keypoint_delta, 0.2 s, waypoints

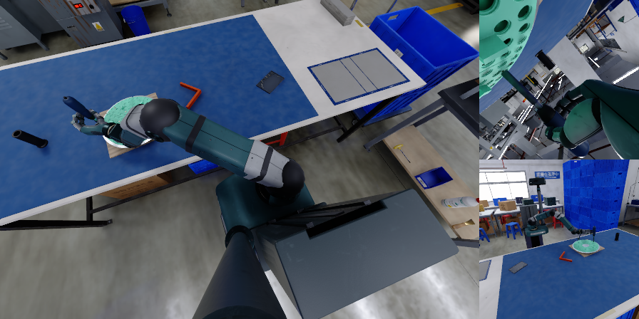R -632 547 416, -55 -10 83, -83 -3 -55, 24, tips 15 29 123, 21 68 125, 4 69 125. Base. Camera 697, 0 93 36, 100 0 0

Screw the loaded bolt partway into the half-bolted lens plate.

R501489500487502492512503508t503524491i500481493m500493497 B500500500
